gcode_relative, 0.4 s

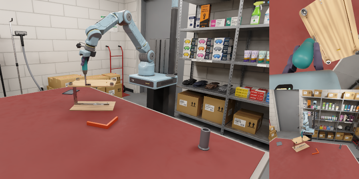R 678 36 322, 18 -29 -94, -85 -53 0, 34. Base. Camera 1227 1086 450, -66 -70 -26, -73 68 1

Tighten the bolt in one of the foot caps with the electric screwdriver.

G91 G1 X0.1 Y0.3 Z3.0 A0.0 B0.0 C0.0 S0.0
